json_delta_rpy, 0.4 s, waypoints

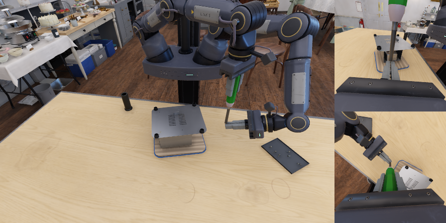R 480 260 303, 0 0 -100, 79 -62 0, 27. L 478 270 132, 0 -96 -27, -100 0 0, 2. Camera 1000 199 657, -71 -25 -66, -26 96 -8

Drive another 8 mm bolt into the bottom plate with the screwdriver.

{"right": {"position": {"x": -1.4, "y": -2.4, "z": 0.0}, "rotation": {"roll": 0.1, "pitch": -0.2, "yaw": -1.5}, "grip": 0.00}, "left": {"position": {"x": -0.1, "y": -0.2, "z": 0.1}, "rotation": {"roll": -0.2, "pitch": 0.0, "yaw": 0.0}, "grip": 0.00}}
